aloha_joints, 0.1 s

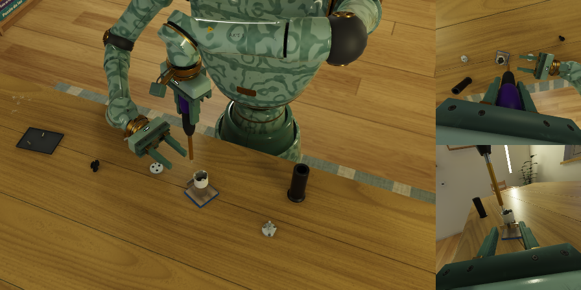R joints 13 40 -28 109 -77 43 -92, 443 -96 78, 34 93 -14, 94 -34 0, 44. L joints 123 5 -98 89 144 -102 87, 455 -41 275, 1 -1 -100, -44 -90 0, 35. Torso joints 262. Base. Camera 1075 285 989, -60 -25 -76, -37 93 -1
[2.148, 0.091, -1.706, 1.545, 2.505, -1.781, 1.510, 0.31, 0.226, 0.706, -0.495, 1.896, -1.340, 0.750, -1.614, 0.40, 0.262, 0.000, 0.000, 0.000]

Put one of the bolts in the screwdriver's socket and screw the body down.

[2.142, 0.158, -1.717, 1.590, 2.496, -1.788, 1.490, 0.00, 0.226, 0.706, -0.495, 1.897, -1.340, 0.749, -1.614, 0.40, 0.262, 0.000, 0.000, 0.000]
